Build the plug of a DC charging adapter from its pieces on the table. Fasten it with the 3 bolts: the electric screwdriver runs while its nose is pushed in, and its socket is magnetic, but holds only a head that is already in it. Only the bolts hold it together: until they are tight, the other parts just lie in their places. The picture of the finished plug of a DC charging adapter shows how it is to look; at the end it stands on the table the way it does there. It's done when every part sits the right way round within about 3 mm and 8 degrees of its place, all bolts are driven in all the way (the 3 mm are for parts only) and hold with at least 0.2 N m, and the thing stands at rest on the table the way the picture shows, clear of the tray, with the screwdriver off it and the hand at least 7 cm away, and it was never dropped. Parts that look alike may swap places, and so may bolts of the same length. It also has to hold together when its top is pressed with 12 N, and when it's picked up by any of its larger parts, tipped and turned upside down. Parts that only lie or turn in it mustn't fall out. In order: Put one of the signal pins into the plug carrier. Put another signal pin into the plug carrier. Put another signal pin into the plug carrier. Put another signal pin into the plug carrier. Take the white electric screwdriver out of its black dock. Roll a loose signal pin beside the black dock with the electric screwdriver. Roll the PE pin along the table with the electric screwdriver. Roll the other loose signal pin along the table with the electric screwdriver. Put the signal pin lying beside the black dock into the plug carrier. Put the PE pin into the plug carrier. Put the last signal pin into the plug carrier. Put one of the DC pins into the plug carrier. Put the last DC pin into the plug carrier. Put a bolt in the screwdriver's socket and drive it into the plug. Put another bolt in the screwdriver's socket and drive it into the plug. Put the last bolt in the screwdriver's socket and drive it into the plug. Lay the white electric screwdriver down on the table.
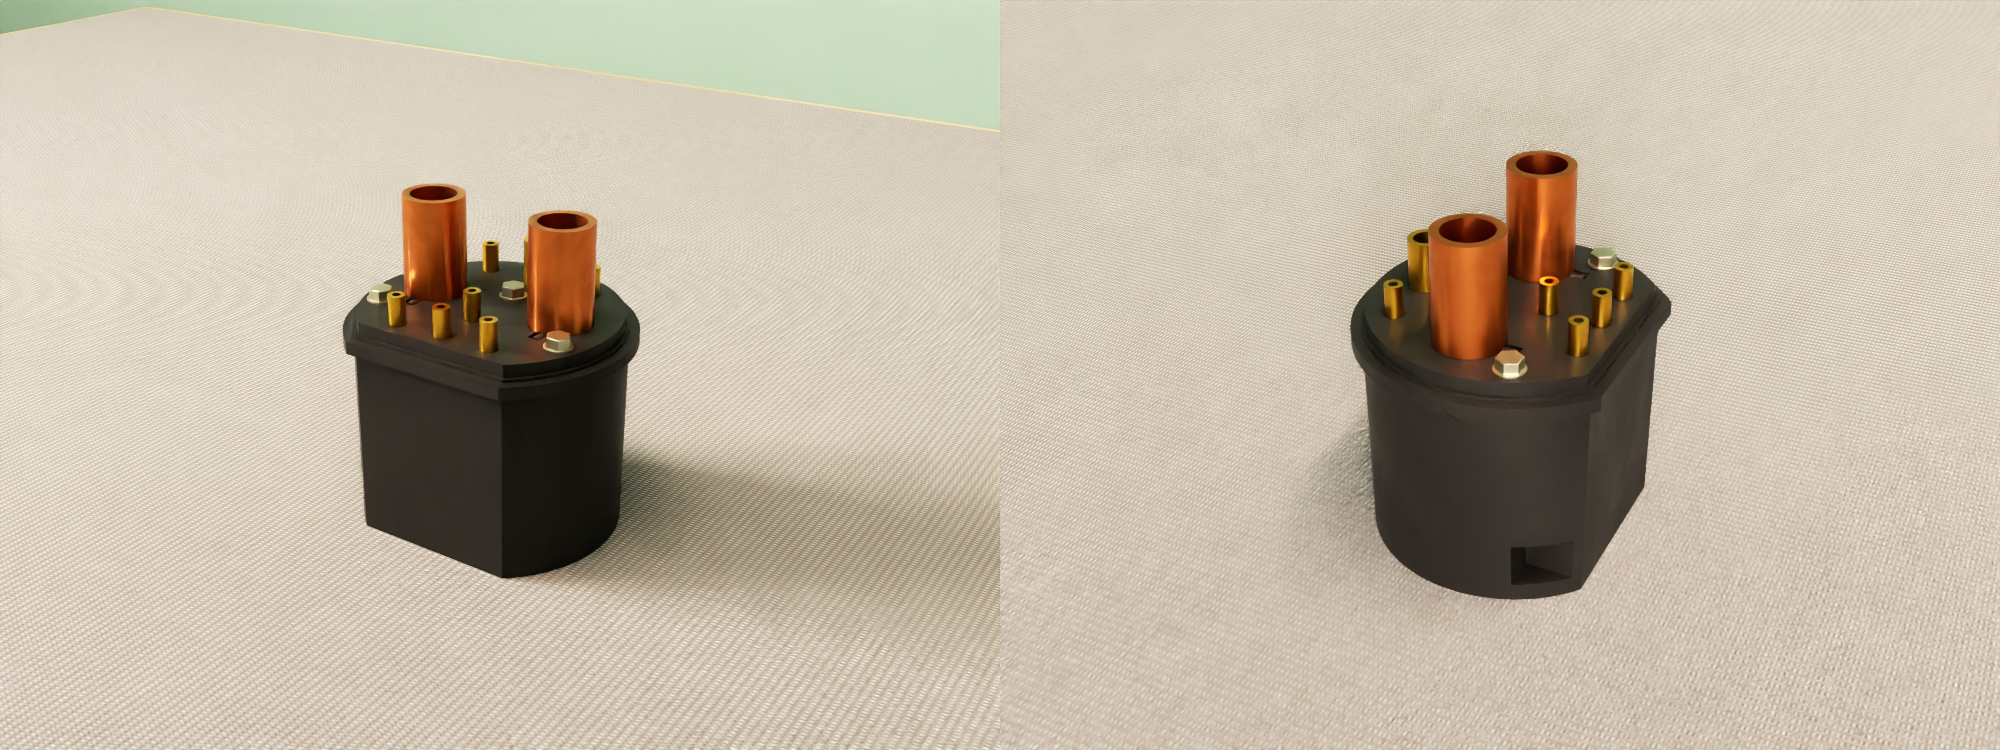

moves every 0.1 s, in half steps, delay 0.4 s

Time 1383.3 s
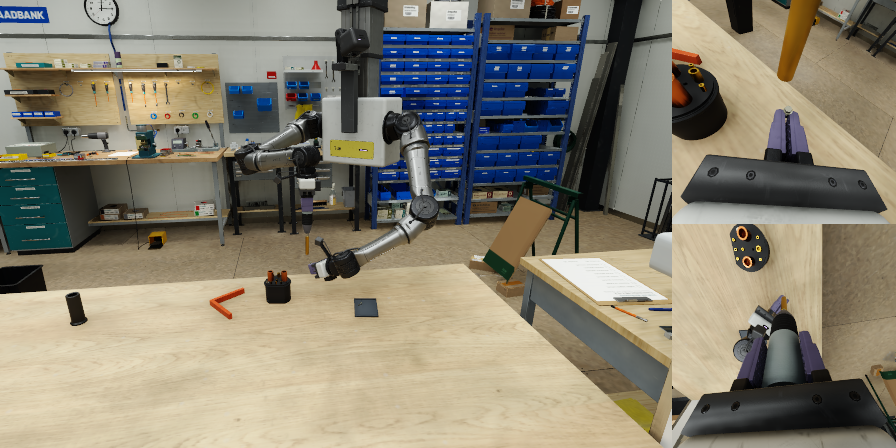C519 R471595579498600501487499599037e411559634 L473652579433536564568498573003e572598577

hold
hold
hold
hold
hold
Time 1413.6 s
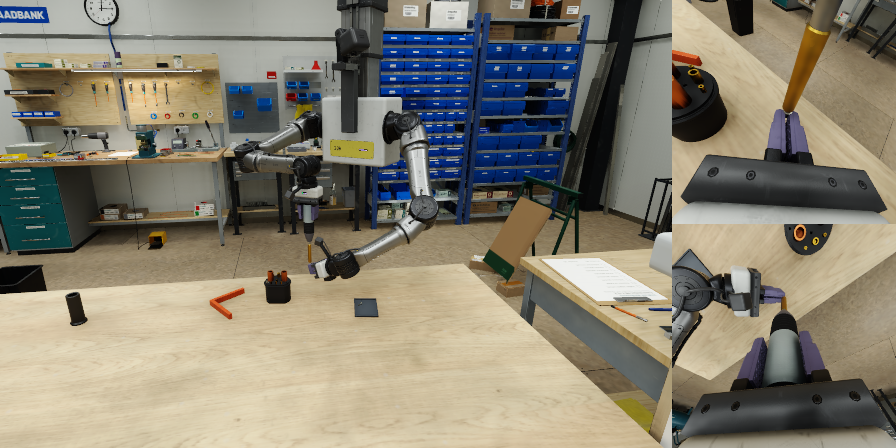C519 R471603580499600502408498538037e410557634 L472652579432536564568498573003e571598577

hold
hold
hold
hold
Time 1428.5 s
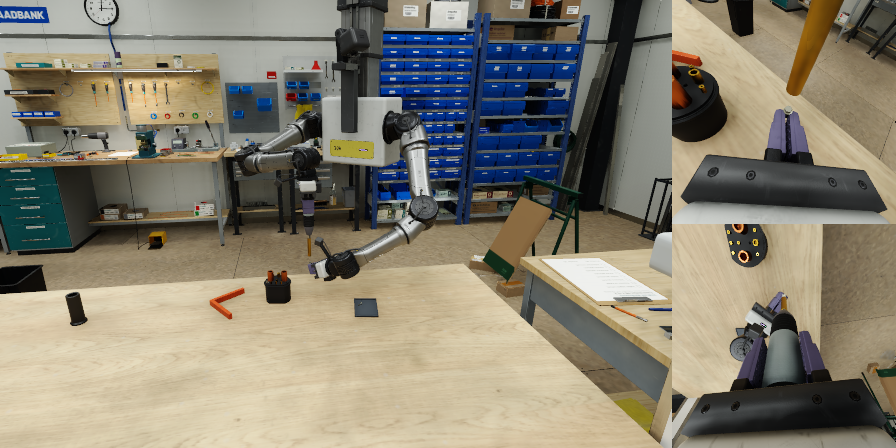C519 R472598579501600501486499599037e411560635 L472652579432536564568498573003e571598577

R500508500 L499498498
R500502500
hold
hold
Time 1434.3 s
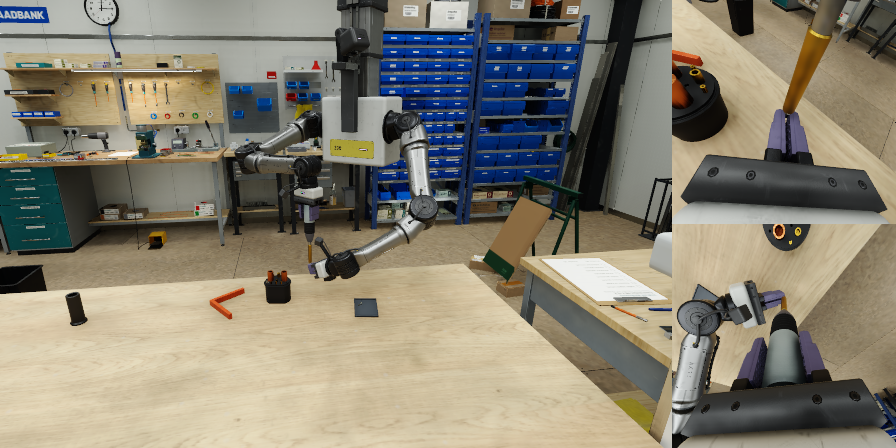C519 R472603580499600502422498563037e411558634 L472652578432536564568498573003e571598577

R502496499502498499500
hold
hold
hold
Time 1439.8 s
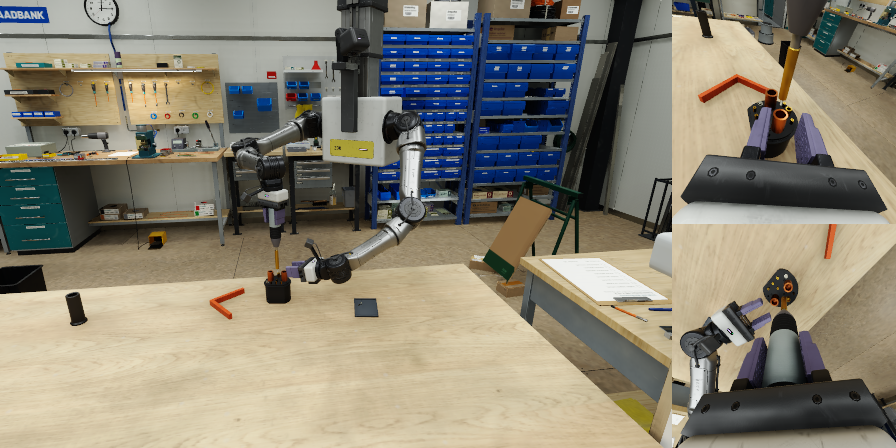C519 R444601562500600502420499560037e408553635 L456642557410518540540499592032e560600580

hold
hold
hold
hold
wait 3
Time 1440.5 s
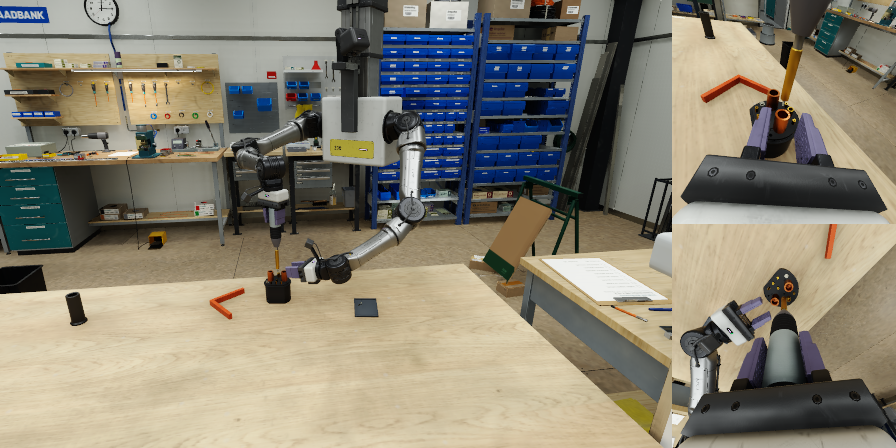C519 R445601562500600502420499560037e408553635 L456642557410518539540499592032e559600580

hold
hold
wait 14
L496500500
L490502503
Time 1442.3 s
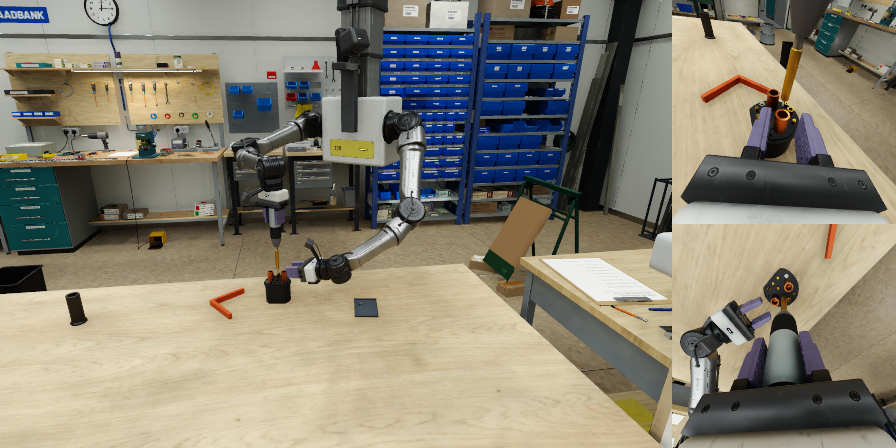C519 R445601562500600502420499560037e408553635 L456642557410518539540499592032e559600580

L479504507
L469508510
L467508511
L476506511
L488502507
L497502502
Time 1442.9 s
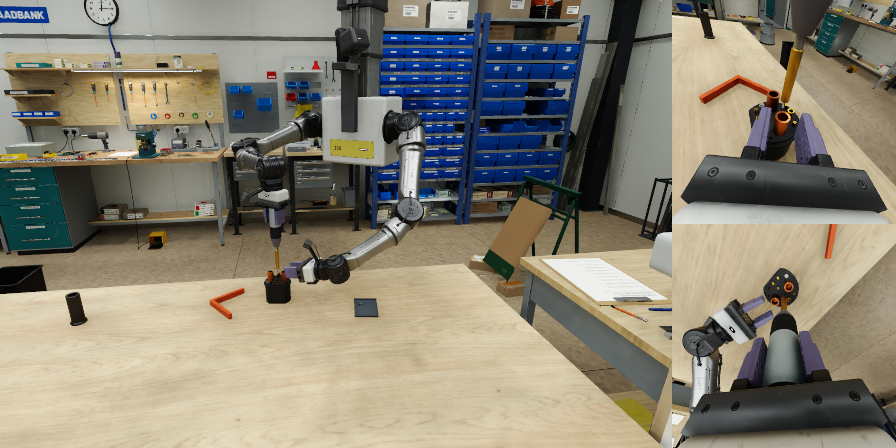C519 R445601562500600502420499560037e408553635 L454643557410518539540499592032e557600581

hold
hold
L499498498502500499468
hold
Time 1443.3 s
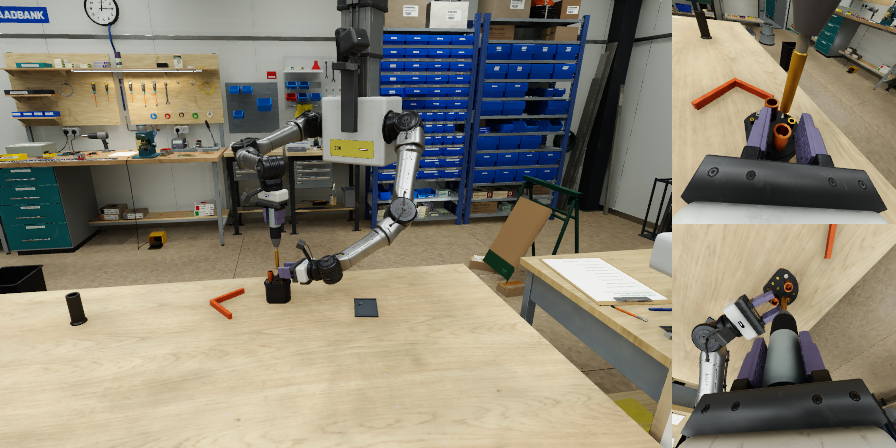C519 R445601562500600502420499560037e408553635 L448644560410518539540499592032e552601582

L500500500
hold
hold
hold
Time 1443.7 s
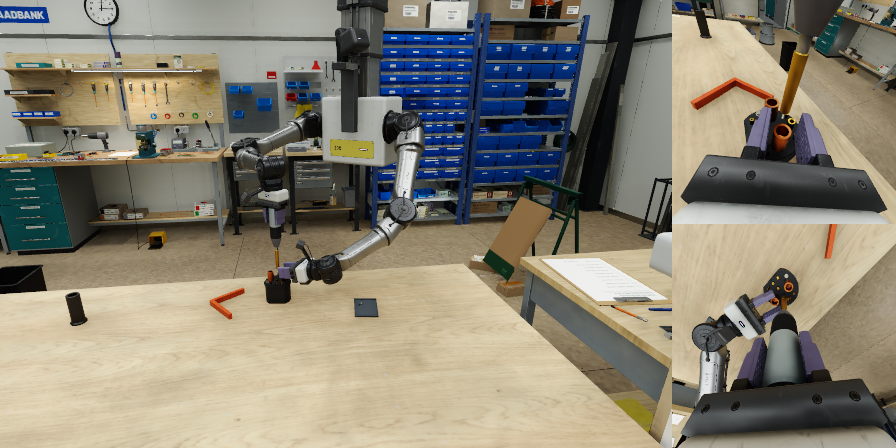C519 R445601562500600502420499560037e408553635 L448644560410518539540498592032e552601582

hold
hold
hold
hold
hold
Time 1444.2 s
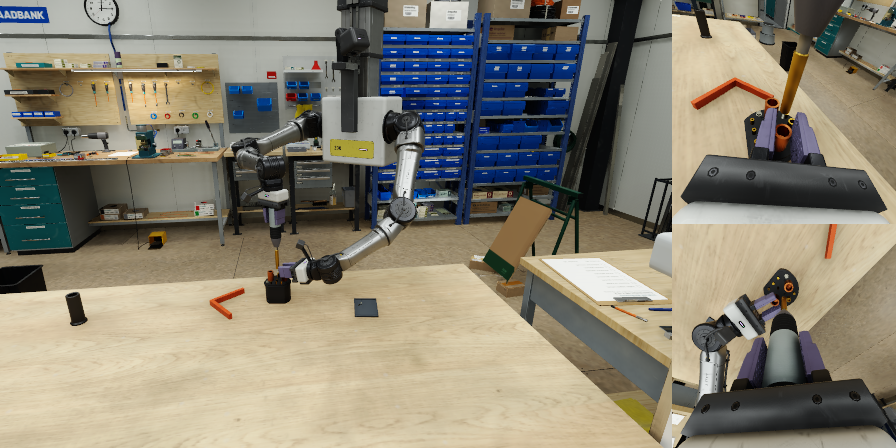C519 R445601562500600502420499560037e408553635 L448644560410518539540498592020e552601582

L500500500500500500500
hold
hold
hold
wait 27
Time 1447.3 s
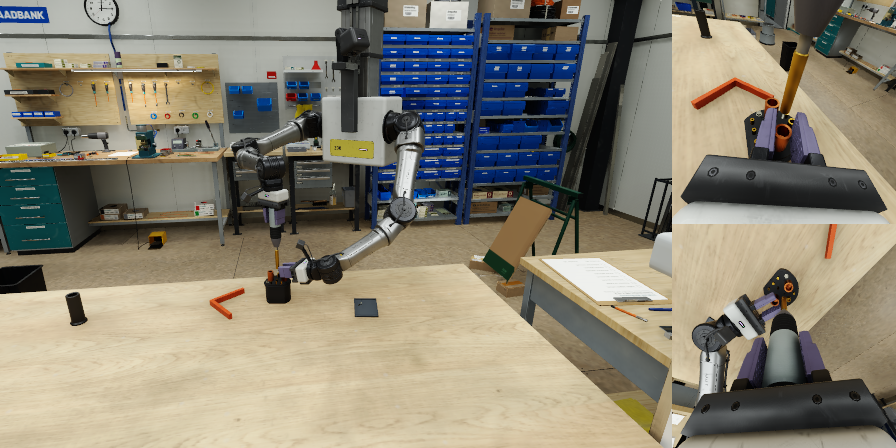C519 R445601562500600502420499560037e408553635 L448644560410518539539498592020e552601582

hold
hold
hold
hold
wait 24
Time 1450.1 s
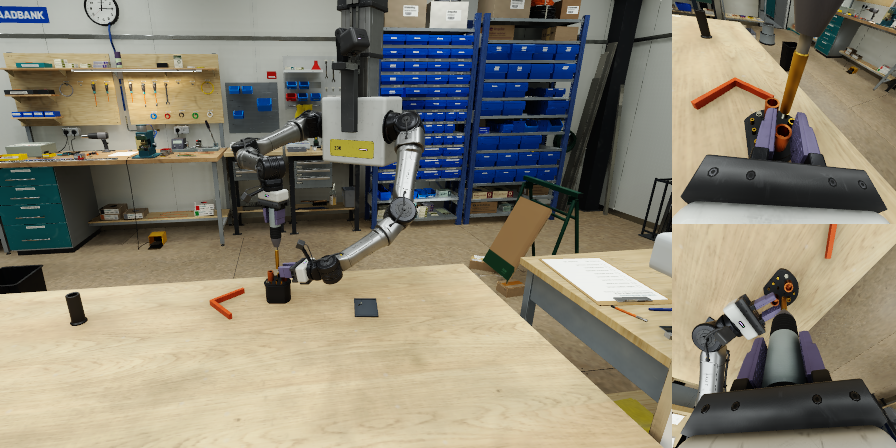C519 R445601562500600502420499560037e408553635 L448644560410518539539498592020e552601582

hold
hold
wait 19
R500500500
R499508503
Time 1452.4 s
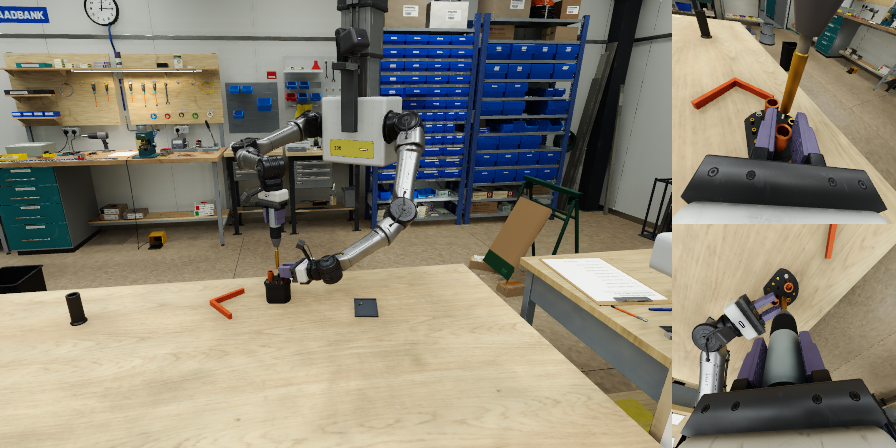C519 R445601562500600502420499560037e408553635 L448644560410518539539498592020e552601582

R499516503
R501520502
R503518501
R500516500
R499512498
hold
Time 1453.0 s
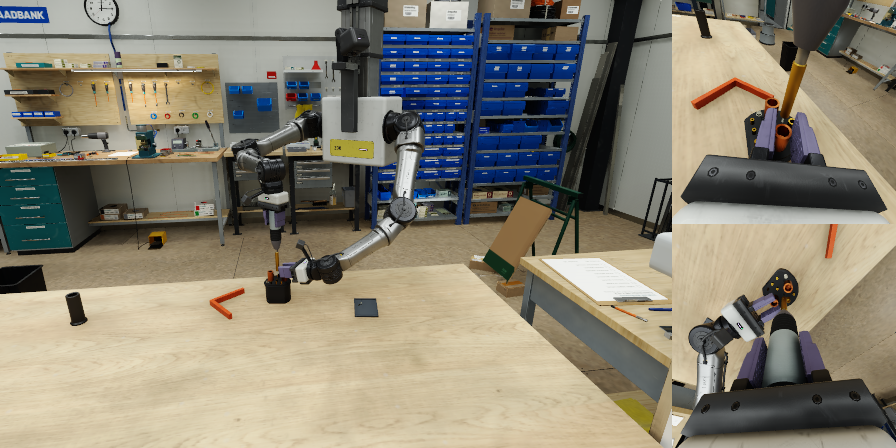C519 R445604562500600502420499560037e408554635 L448644560410518539539498592020e552601582

R500498500
hold
hold
hold
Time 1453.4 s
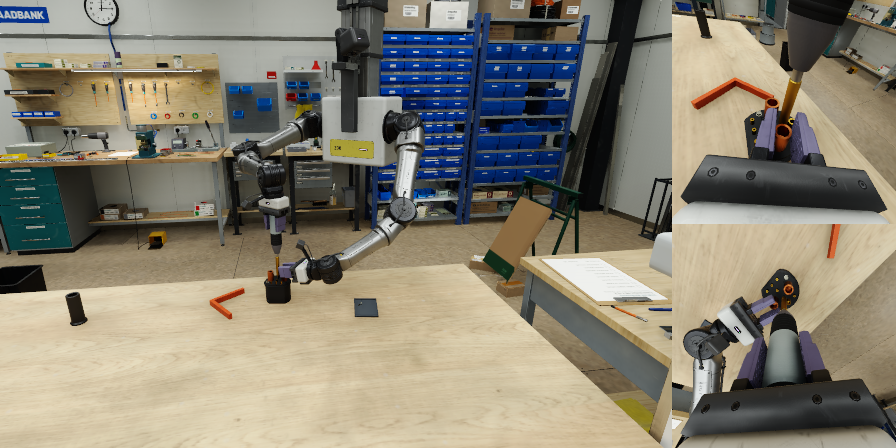C519 R445608562500600502420499560037e409556635 L448644560410518539539498592020e552601582

hold
hold
R497498499
hold
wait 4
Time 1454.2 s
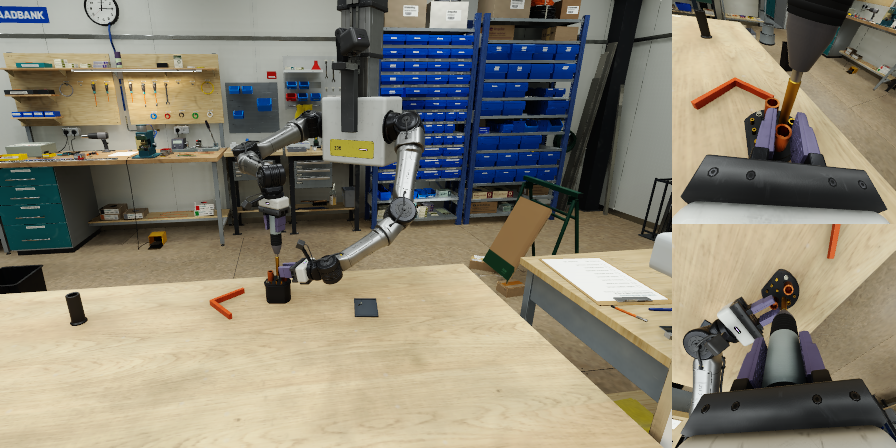C519 R444608562500600502420499560037e409556635 L448644560410518539539498592020e552601582

hold
hold
R500498500
R499500498
R499502498
R500502500
R500502500
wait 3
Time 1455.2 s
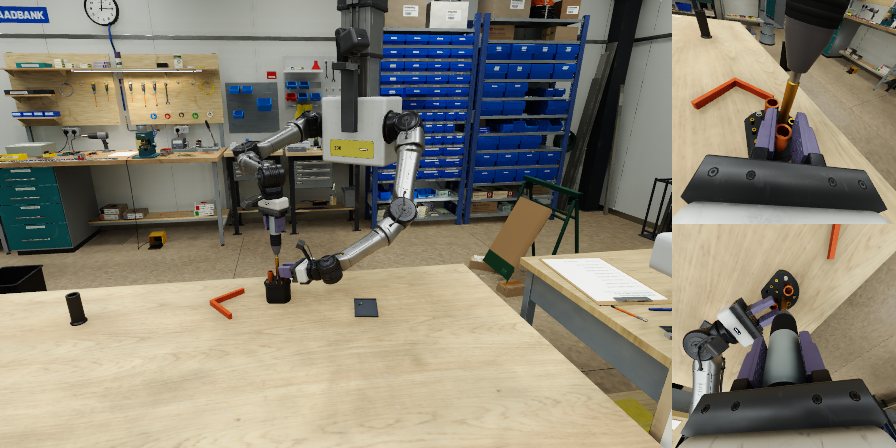C519 R444608562500600502420499560037e409556635 L448644560410518539539498592020e552601582

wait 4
R499502498
R499508498
R500512500
R500510500
R498514501
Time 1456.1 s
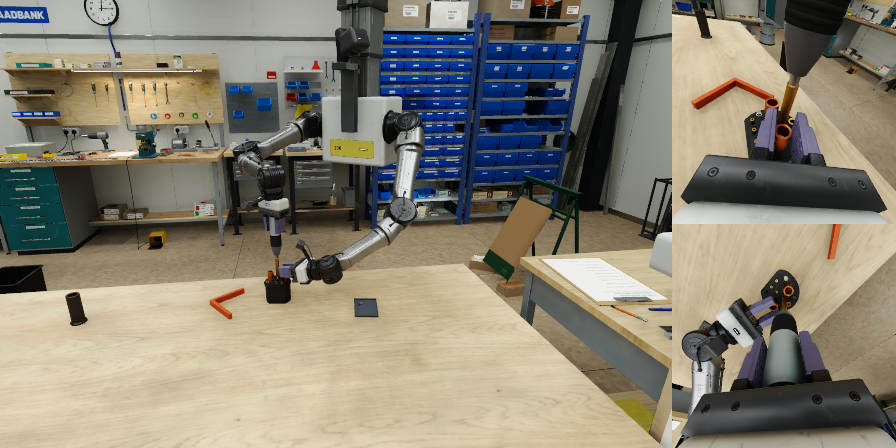C519 R444609562500600502420499560037e409557635 L448644560410518539539498592020e552601582

R498516501
R498516501
R501518502
R501520502
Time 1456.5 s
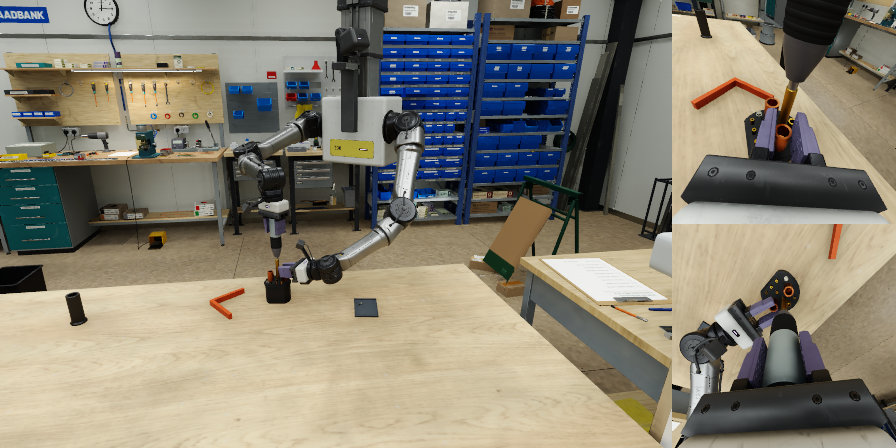C519 R444610562500600502420498560037e410557635 L448644560410518539539498592020e552600582

hold
R499522503
hold
hold
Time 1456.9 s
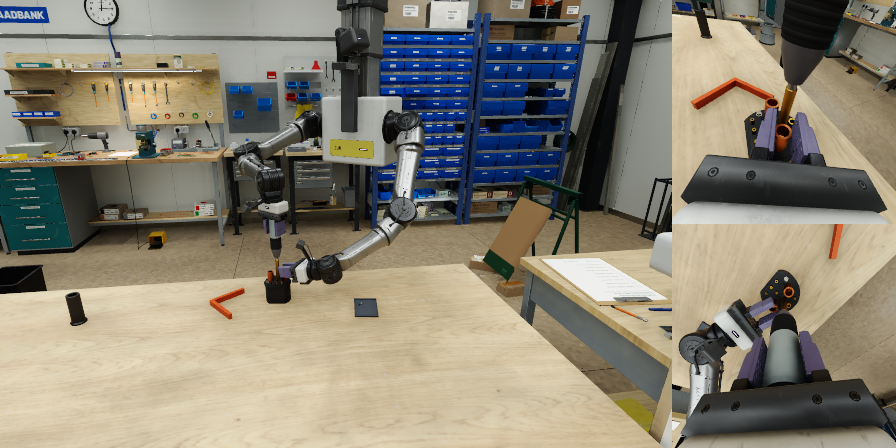C519 R444611561500600503420499560037e410558635 L448644560410518539539498592020e552601582

R500522504
hold
R499522503
hold
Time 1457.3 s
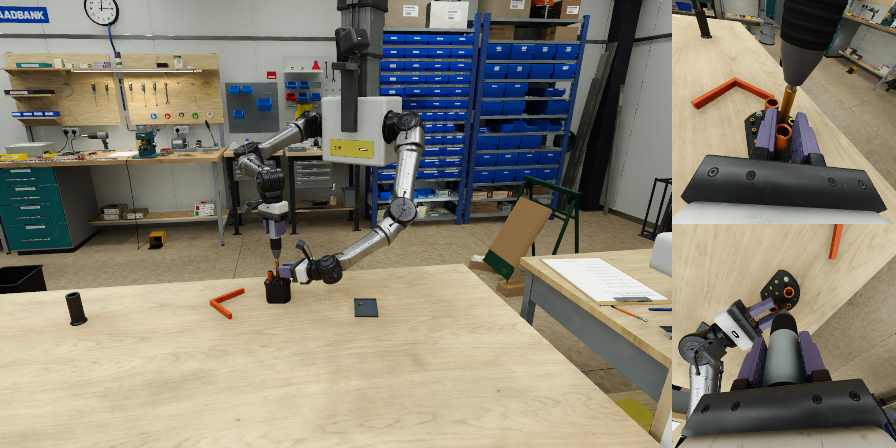C519 R444611561500600503420498560037e410558635 L448644560410518539539498592020e552601582

hold
R500524504
hold
R500522504
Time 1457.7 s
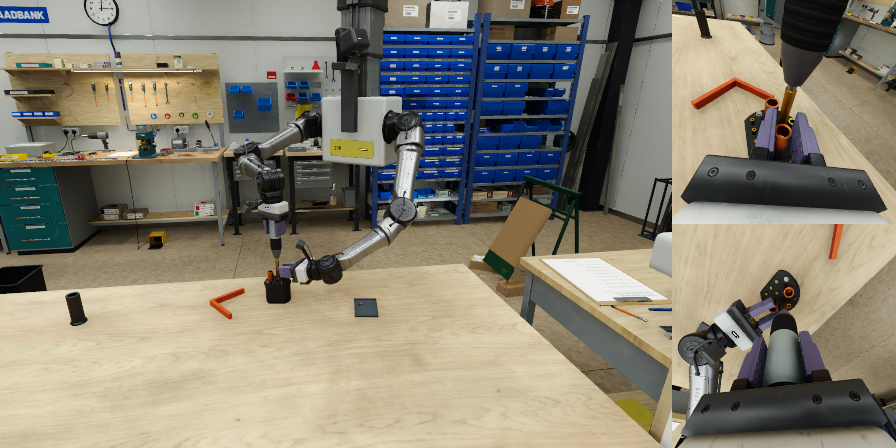C519 R444611561500600503420498560037e410558635 L448644559410518539540498592020e552601582

hold
hold
R499522503
hold
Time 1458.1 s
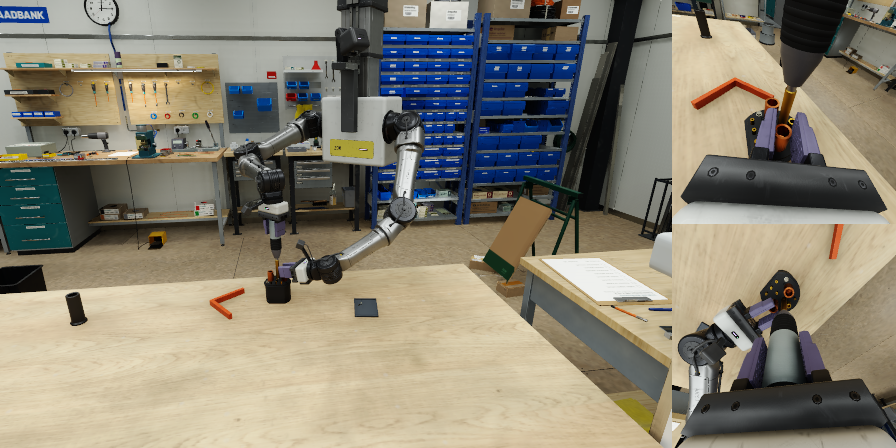C519 R444611561500600503420498560037e410558635 L448644559410518539540498592020e552601582

hold
R502522503
hold
R499522503
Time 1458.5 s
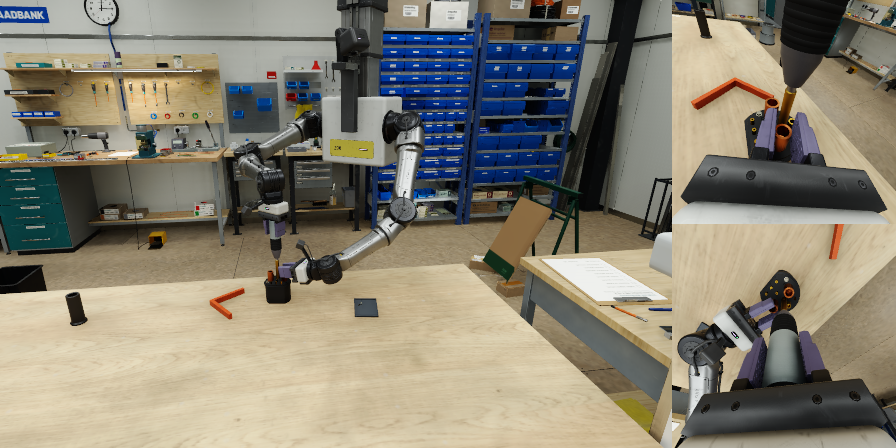C519 R444612561500600503420498560037e410558635 L448644559410518539540498592020e552601582

R499522503
hold
hold
R500522504
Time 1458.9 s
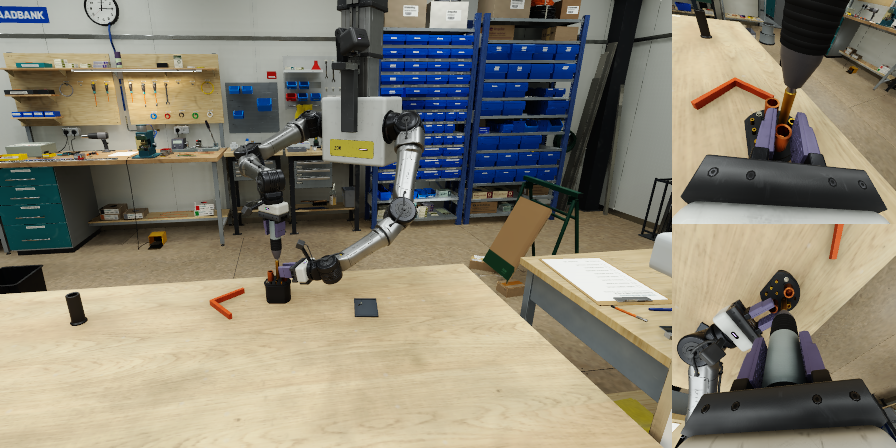C519 R444612561500600503420498560037e410558635 L448644559410518539540498592020e552601582

hold
R499522503
R499524503
hold
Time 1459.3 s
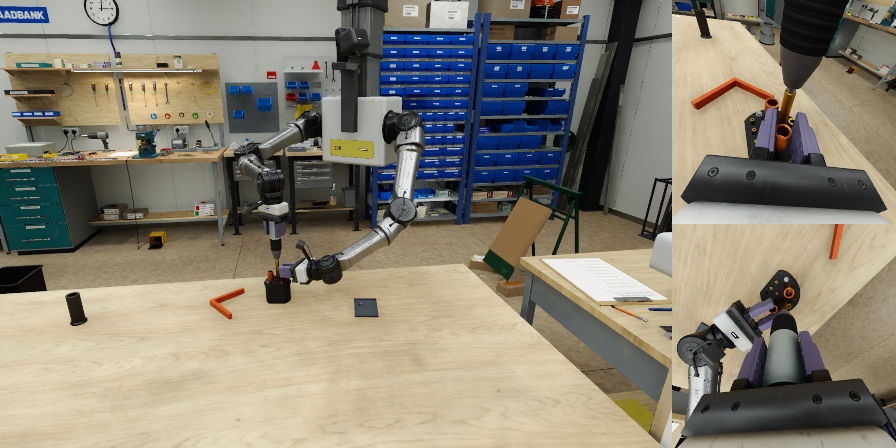C519 R444612561500600503420498560037e410558635 L448644559410518539540498592020e552601582

hold
hold
hold
Re526582518
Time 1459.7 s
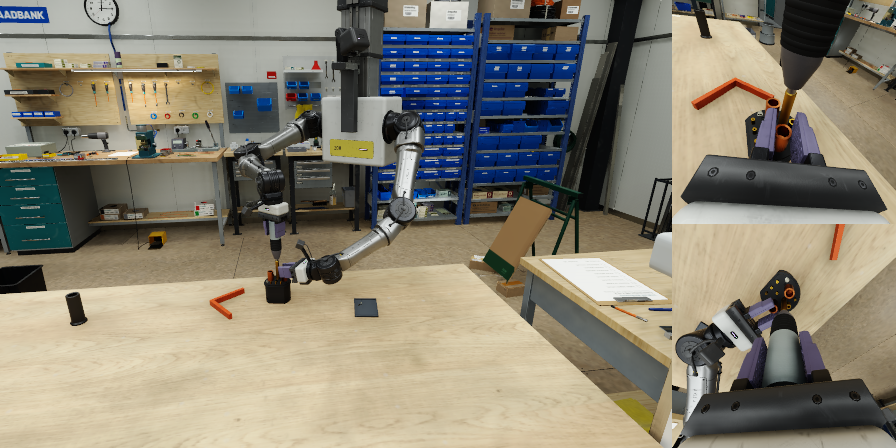C519 R444612561500600503419498559037e410559635 L448644559410518539540498592020e552600582

hold
R500526504498502501500
R499524503
R500520504
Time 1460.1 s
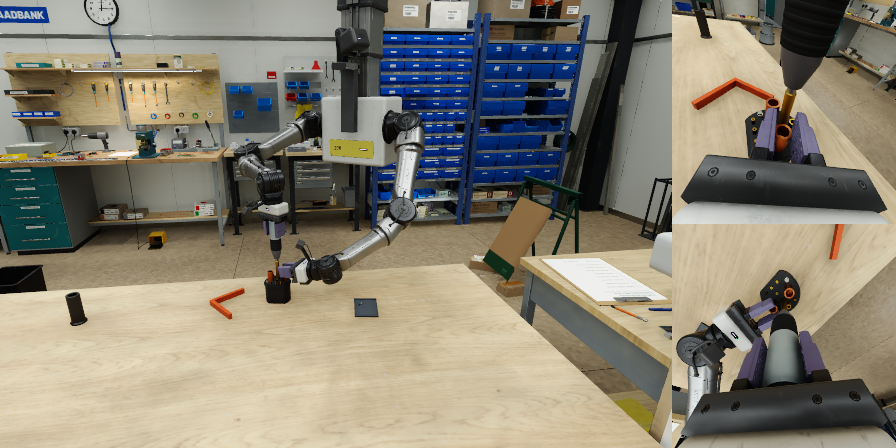C519 R444612561500600503420498560037e410559635 L448644559410518539540498592020e552601582

R501514506
R501504506
R500492504
R499480503
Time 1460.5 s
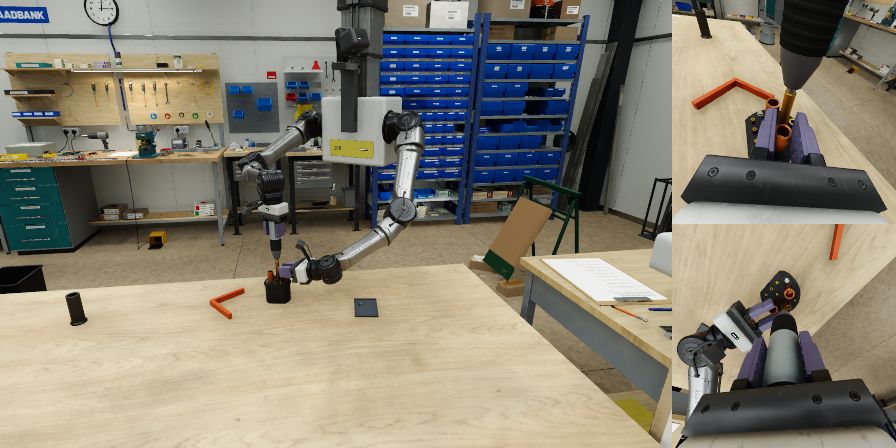C519 R444612561500600503420498560037e414567636 L448644559410518539540498592020e552601582

R499470503
R500452500
R498444497
R498448497
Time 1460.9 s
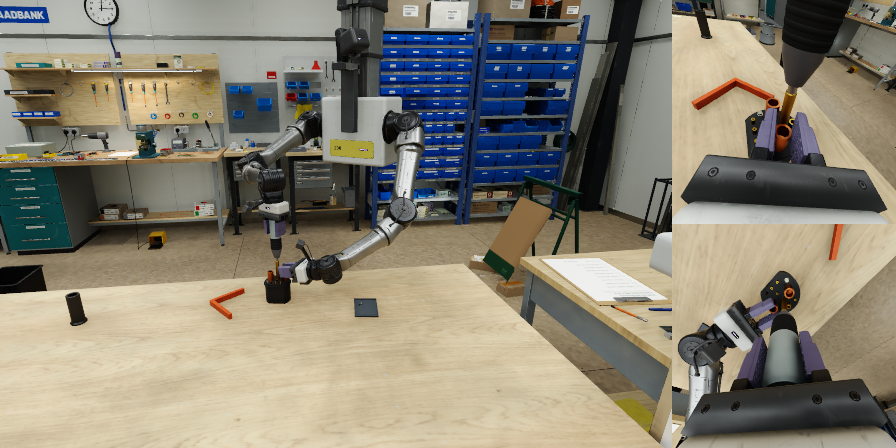C519 R444611562499600501420499560037e413567637 L448644559410518539539499592020e552601582

R499462498
R500478500
R501490502
hold
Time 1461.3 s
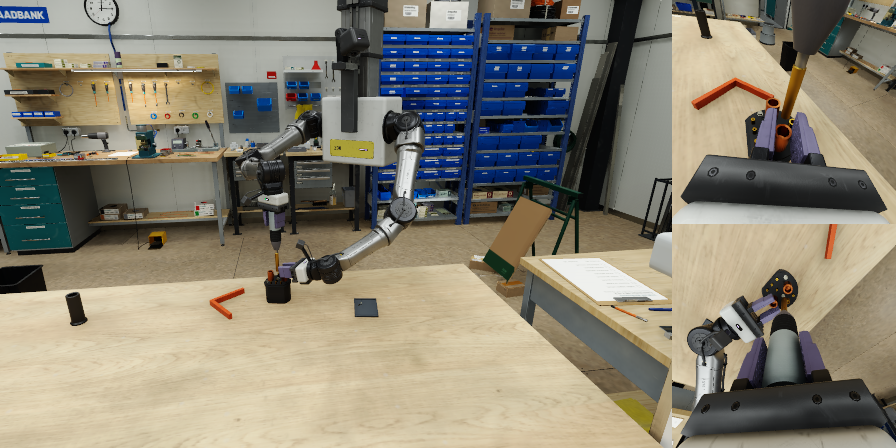C519 R444603562499600502420498560037e412563636 L448644560410518539539498592020e552601582

hold
hold
hold
hold
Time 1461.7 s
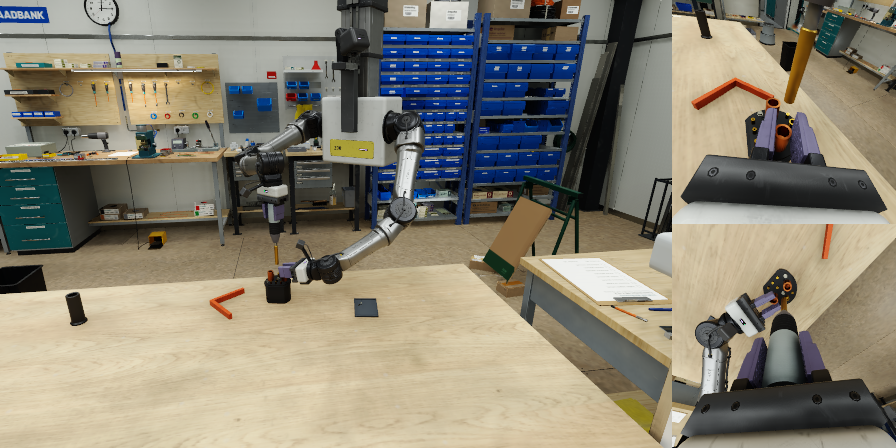C519 R444597562499600502420498560037e411561635 L448644560410518539539499592020e552601582

hold
hold
hold
L500500500500500500514
L500500500500500500510
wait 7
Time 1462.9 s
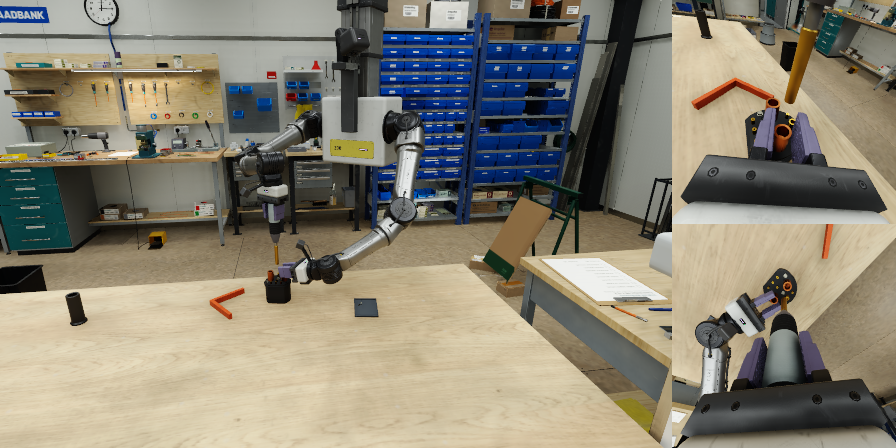C519 R444597562499600502420498560037e411561635 L448644560410518539539499592027e552601582

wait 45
L508498498
L519494494
L535480485e544492480
L547462478500500500503
L555452479498508497500
L556448485497518490500
